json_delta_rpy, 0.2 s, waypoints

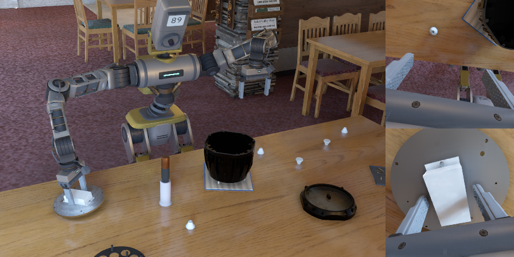R 429 -513 41, 3 12 -99, 68 -73 -7, 72. L 370 270 302, 0 0 -100, -9 -100 0, 110. Base. Camera 1844 -751 991, -81 40 -44, 44 90 2

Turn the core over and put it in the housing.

{"right": {"position": {"x": 0.4, "y": 0.3, "z": -4.9}, "rotation": {"roll": 0.0, "pitch": -0.1, "yaw": -0.2}}, "left": {"rotation": {"roll": -0.1, "pitch": -0.3, "yaw": -0.1}}, "base": {"forward": -0.1, "left": 0.0, "turn_left": 0.0}}
